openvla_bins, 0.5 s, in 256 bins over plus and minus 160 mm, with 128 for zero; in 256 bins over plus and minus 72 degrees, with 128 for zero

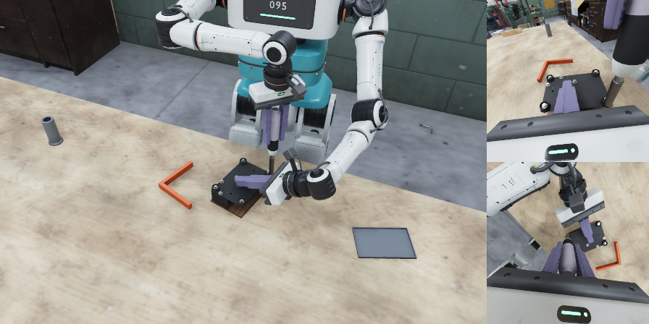R 80 -67 1113, 0 72 69, -93 25 -27, 30. L -7 54 1186, -75 0 66, 54 -57 62, 0. Base. Camera 918, -1 -73 -68

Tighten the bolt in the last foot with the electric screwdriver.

128 127 128 128 128 128 1 128 128 128 128 128 128 0 128 128 128
